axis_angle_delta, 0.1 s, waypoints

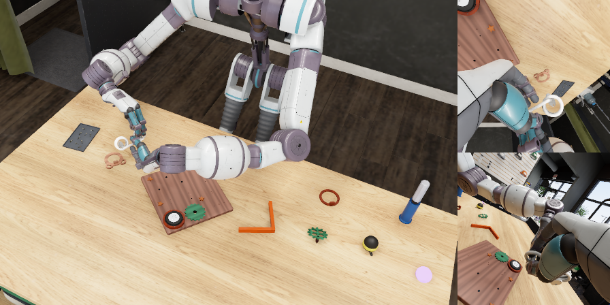R 596 -196 1004, 20 46 -87, 37 79 50, 9, tips 22 45 152, 30 74 154, 6 75 154. L 654 -173 1000, -45 -89 1, 4 -1 100, 24, tips 21 -36 153, 30 -80 155, 6 -80 155. Base. Camera 1550 543 2149, -64 -26 -72, -42 90 5

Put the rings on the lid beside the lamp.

right position: 0.0 -0.1 0.0; gripper: 0.0; thumb: 0.2 1.1 -0.3; index: 0.0 -0.7 -0.2; middle: 0.0 -0.4 -0.2
left position: 0.0 0.1 0.0; gripper: 1.8; thumb: 0.0 -0.4 0.0; index: 0.0 0.3 0.0; middle: 0.0 0.2 0.0
base: 0.0 0.0 -0.1
